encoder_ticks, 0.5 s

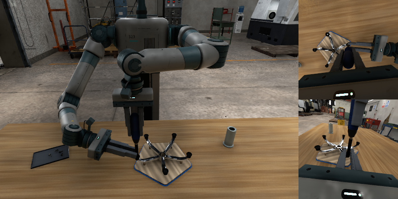R joints 32 27 -35 84 -73 56 -72, 651 -34 78, 17 96 -23, 98 -17 0, 15. L joints 88 9 -86 78 -93 93 -112, 656 -24 185, 0 0 -100, 0 -100 0, 31. Torso joints 684. Camera 1173 22 586, -89 1 -46, 2 100 -1
2410,2359,1650,3004,1220,2688,1234,15,3053,2153,1066,2932,993,3107,779,31,684

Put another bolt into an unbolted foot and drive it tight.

2412,2362,1643,3007,1209,2686,1245,15,3073,2157,1077,2937,1010,3123,780,15,683
